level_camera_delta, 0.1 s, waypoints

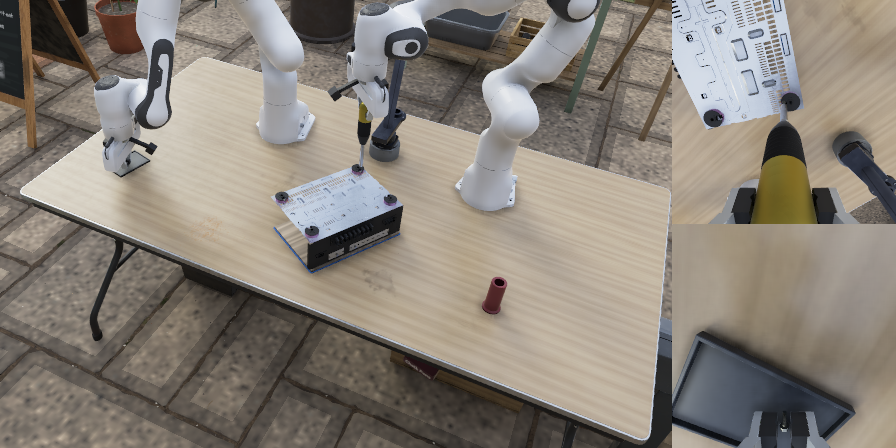R -599 1192 1541, 0 100 0, -14 0 -99, 8. L 124 894 1425, 0 100 0, -34 0 94, 37. Camera 1215, 3 68 73, 100 -5 0

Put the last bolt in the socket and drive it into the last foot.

R501503500500500500501 L500498500500499500463
